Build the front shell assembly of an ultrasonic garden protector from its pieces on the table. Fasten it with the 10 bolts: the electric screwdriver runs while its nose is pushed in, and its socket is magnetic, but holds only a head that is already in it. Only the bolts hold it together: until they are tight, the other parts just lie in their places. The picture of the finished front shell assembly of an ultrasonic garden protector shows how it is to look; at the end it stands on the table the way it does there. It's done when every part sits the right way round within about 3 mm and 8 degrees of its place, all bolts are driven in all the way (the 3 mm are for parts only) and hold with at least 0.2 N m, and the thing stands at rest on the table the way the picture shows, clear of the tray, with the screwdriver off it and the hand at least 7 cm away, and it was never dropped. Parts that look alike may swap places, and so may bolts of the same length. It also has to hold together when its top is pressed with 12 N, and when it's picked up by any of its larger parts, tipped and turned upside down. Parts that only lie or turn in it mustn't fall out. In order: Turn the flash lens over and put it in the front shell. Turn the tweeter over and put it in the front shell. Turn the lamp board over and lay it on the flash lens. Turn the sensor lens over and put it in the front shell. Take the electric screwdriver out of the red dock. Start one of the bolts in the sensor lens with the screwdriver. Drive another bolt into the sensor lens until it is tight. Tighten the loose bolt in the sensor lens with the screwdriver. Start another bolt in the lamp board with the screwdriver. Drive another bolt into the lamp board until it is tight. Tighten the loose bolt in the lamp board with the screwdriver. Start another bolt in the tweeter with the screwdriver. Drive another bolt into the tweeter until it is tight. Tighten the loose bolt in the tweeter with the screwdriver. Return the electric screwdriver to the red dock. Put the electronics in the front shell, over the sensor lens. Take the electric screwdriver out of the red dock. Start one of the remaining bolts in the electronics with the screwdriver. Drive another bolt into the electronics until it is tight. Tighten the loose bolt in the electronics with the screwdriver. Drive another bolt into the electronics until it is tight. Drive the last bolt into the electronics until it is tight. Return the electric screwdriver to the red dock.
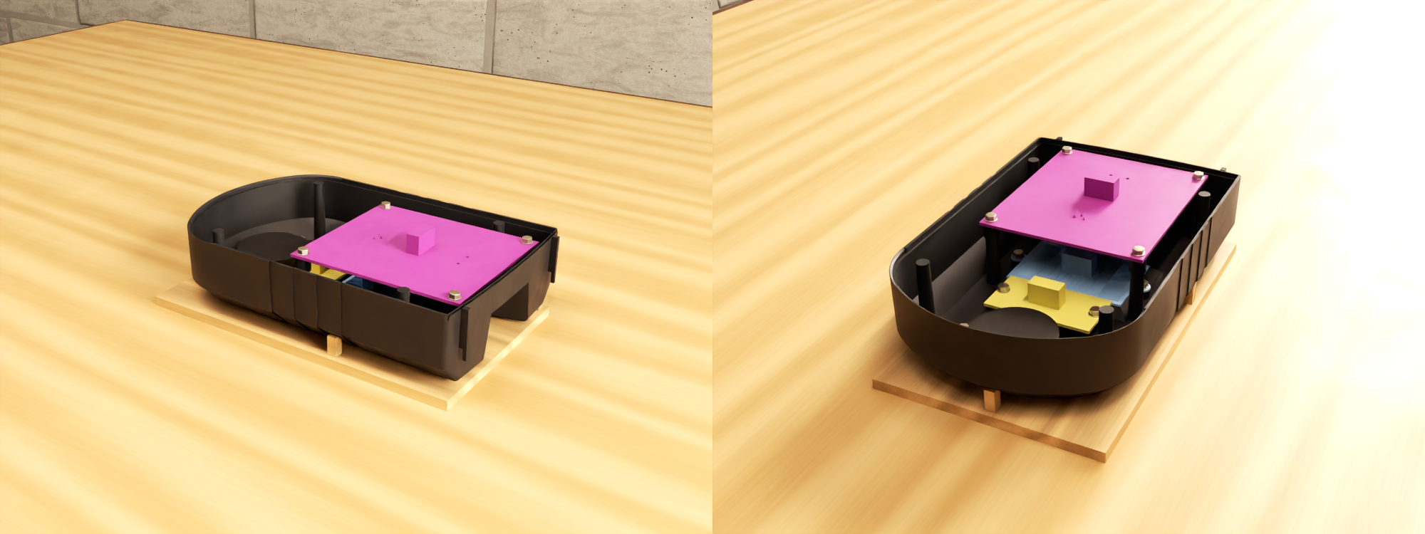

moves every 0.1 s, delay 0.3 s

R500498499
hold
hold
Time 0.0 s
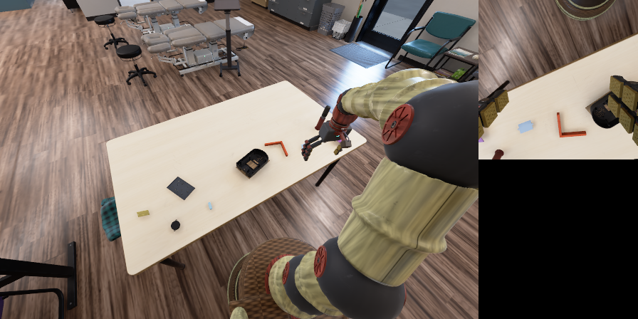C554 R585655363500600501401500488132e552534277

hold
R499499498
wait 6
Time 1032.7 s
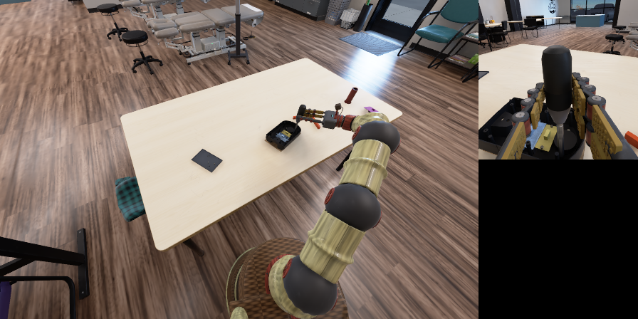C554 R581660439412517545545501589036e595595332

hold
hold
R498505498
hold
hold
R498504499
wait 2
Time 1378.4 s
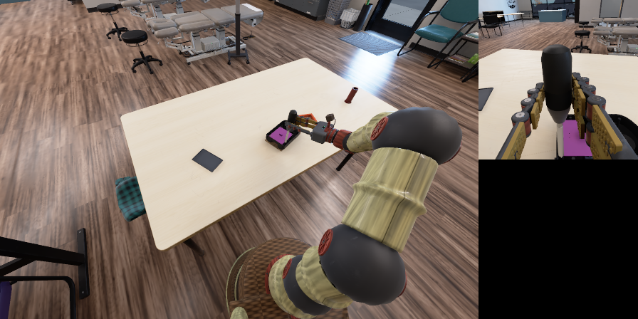C554 R559644407428521566568500573036e571556296

hold
hold
hold
hold
hold
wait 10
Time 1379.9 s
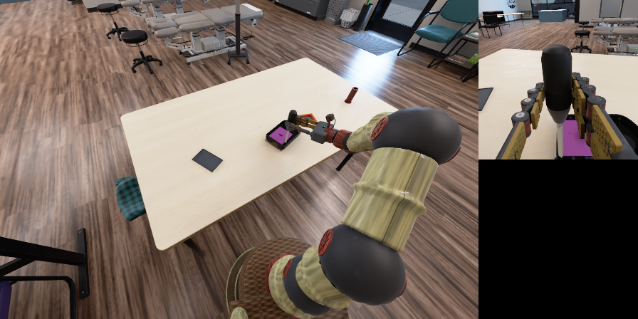C554 R559644407428521566568500573036e571556296

hold
hold
hold
hold
hold
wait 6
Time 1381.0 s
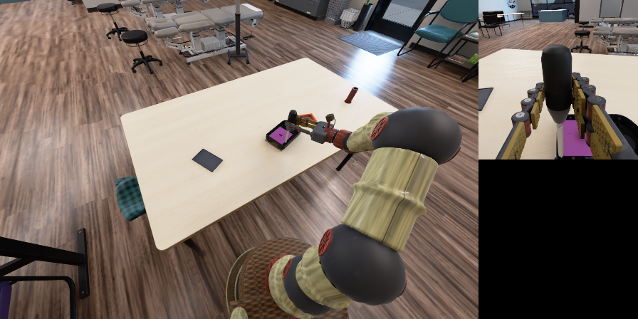C554 R559644407428521566568500573036e571556296

hold
hold
hold
hold
hold
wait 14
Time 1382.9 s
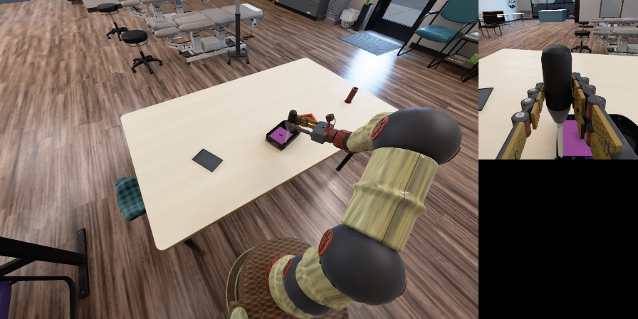C554 R559644407428521566568500573036e571556296

R499498499
R498499501501500501500
R496501503
R495504505
R494505505501500501500
R496504503
R498502500
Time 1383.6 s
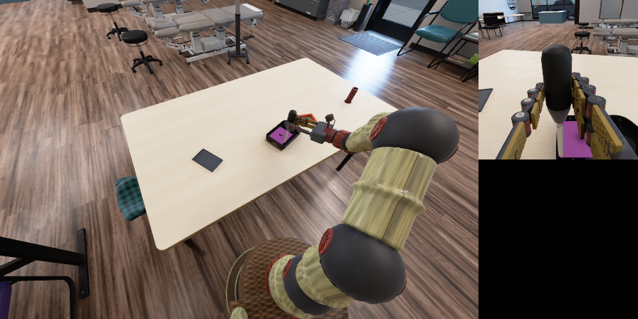C554 R558645408428520567568501573036e571557297

R500500499
hold
R499498499
hold
hold
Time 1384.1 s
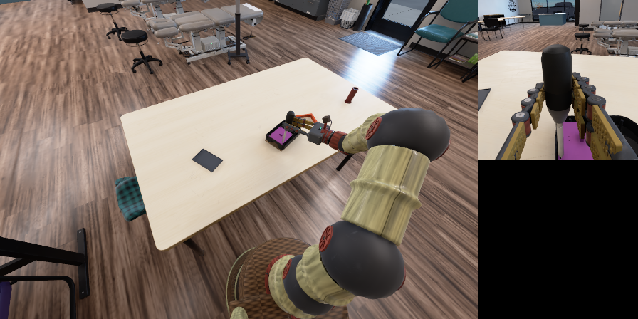C554 R557648410428519567568501573036e572559300

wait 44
R499498498
R499499498
hold
R499499499
R499499499
R499500499
hold
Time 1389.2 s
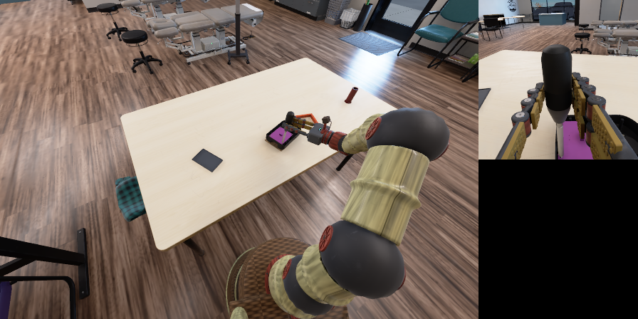C554 R557648410428519567568501573036e572559300

R499498499
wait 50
R499498498
R498498498
R498498497
hold
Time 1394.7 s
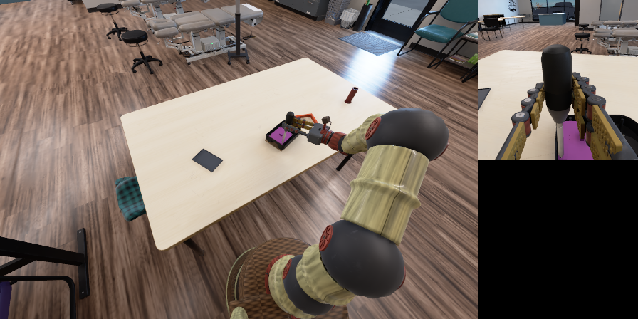C554 R557648410428519567568501573036e572560300

hold
hold
R500498500
hold
hold
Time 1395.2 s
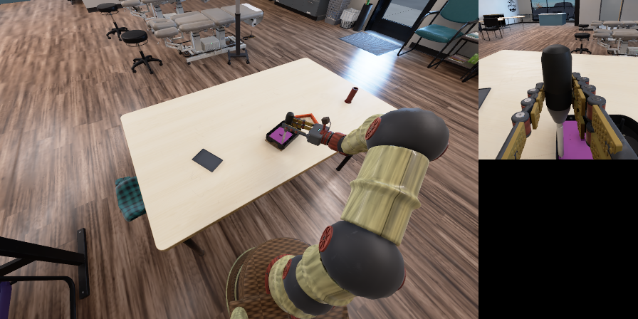C554 R556648409428519567568500573036e571559300

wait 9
R499498499
R499499499
hold
R499500499
hold
R500500498
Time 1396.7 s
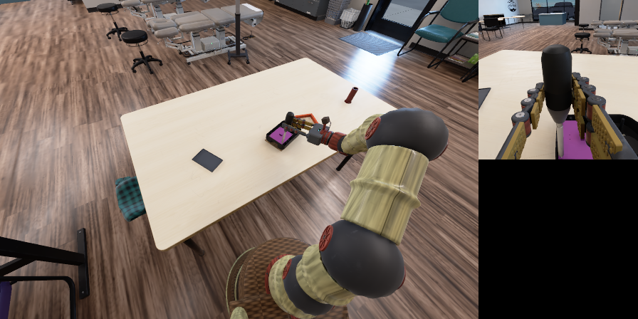C554 R557649410428519567568501573036e572560300

hold
R499499499
R499499499
R499498499
hold
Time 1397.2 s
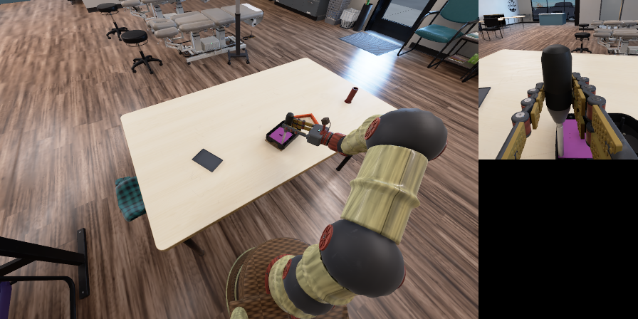C554 R557650410428519567568501573036e572560300

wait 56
R499500499
R499502499
hold
R499502499
hold
hold
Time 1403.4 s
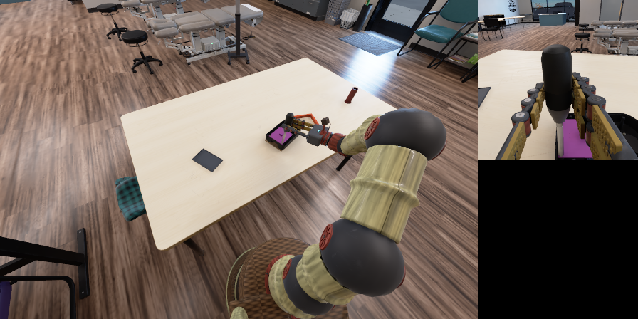C554 R557650410428519567568501573036e572561301

hold
hold
hold
hold
hold
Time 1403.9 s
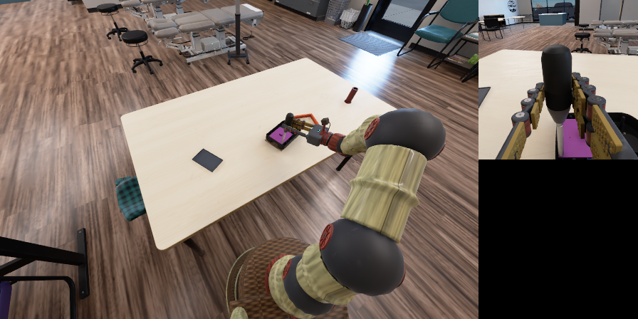C554 R557650410428519567568501573036e572561301

hold
hold
hold
hold
hold
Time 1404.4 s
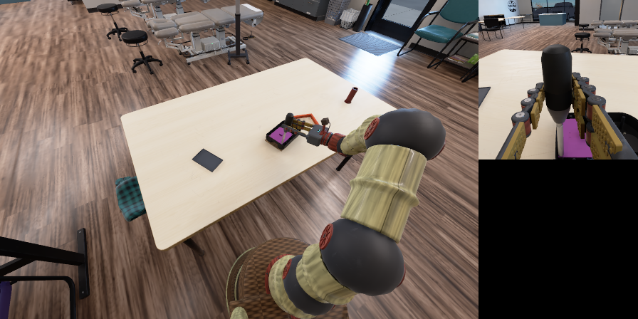C554 R557650410428519567568501573036e572561301

hold
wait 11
R499502499
R499504499
R499505499
hold
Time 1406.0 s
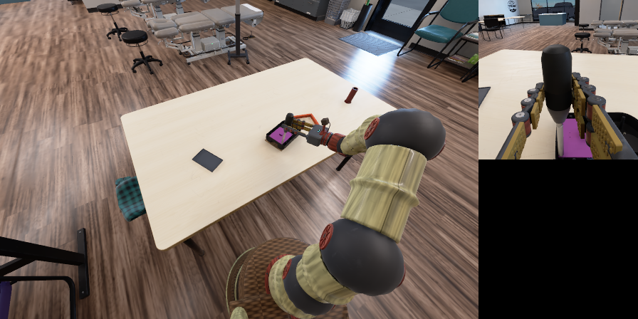C554 R557650410428519567568501573036e572561301

R499503499
hold
hold
hold
hold
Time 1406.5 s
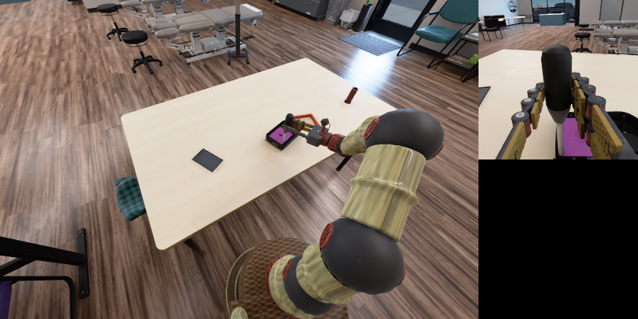C554 R557651410428519567568501573036e573561302

hold
R499503498
R499504498
hold
R499505499
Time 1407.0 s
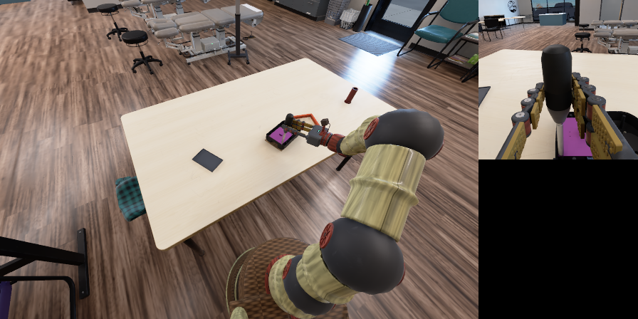C554 R557651410428519567568501573036e573562302

hold
hold
hold
hold
hold
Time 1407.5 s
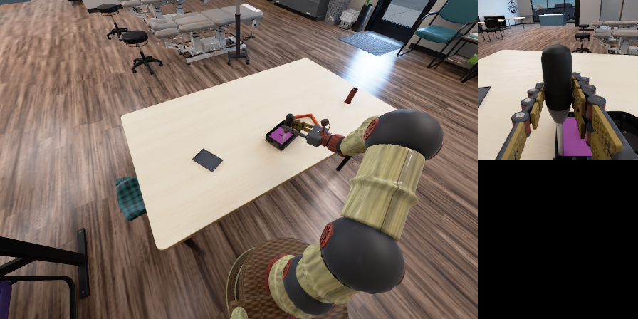C554 R557651410428518567568501573036e573562303

R498505499
hold
hold
hold
hold
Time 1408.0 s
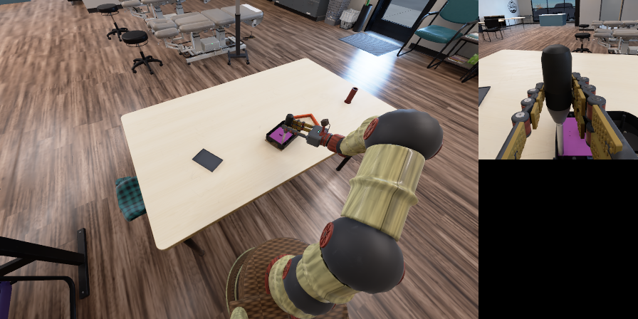C554 R557652410428518567568501573036e573562303

hold
hold
hold
hold
hold
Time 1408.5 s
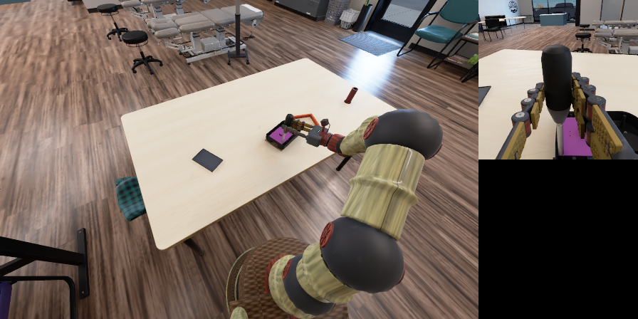C554 R557652411428518566568501574036e573562303

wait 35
R499504499
R499500499
R498497499500500499500
R495496501498500496500
R492498504496500494500
R488499508493500491500
R485501511491500489500
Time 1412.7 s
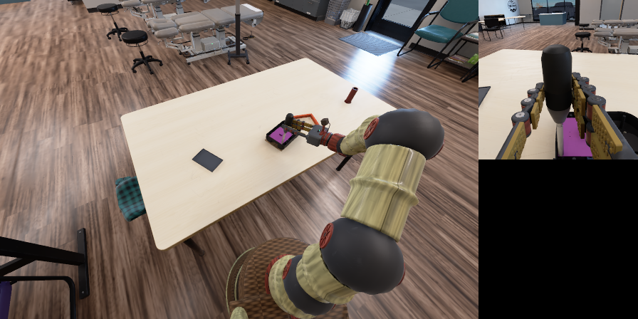C554 R557651410428519566568501573036e573561302

R482502514489500487500
R481503515488500486500
R481504515489500487500
R482505514490500488500
R485505512492501489500
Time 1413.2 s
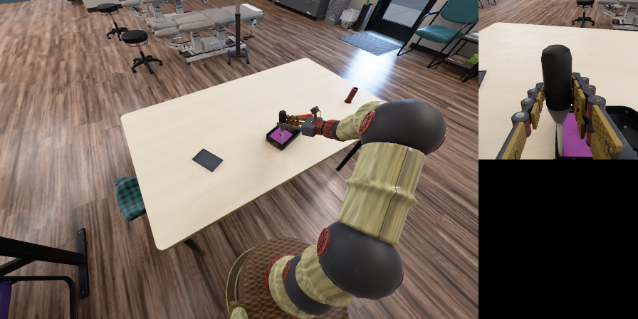C554 R550652416433543560568501574036e566555300

R488505510493500491500
R491503507496500494500
R494500505498500496500
R495494503
R495487503
